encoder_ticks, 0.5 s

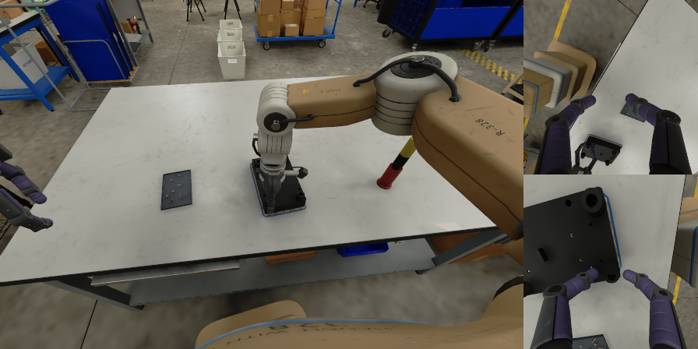R joints 91 10 -106 79 -73 2 -3, 420 -131 62, 1 1 -100, -96 29 -1, 36, tips 0 -27 146, 0 26 146. L joints 137 36 -123 110 -75 32 3, 370 291 277, 0 1 -100, 90 43 0, 44, tips 0 30 146, 0 -30 146. Torso joints 483. Base. Head -15 50. Camera 98 -19 588, 62 -17 -77, -26 -97 0
3079,2156,838,2946,1217,2069,2012,36,0,-27,146,0,26,146,3607,2456,648,3302,1199,2412,2088,44,0,30,146,0,-30,146,483,0,0,2048,1878,2617

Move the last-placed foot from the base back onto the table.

3093,2152,810,2952,1240,2086,2024,37,0,-27,146,0,27,146,3601,2457,647,3304,1203,2406,2090,44,0,31,146,0,-30,146,487,0,0,2048,1879,2617
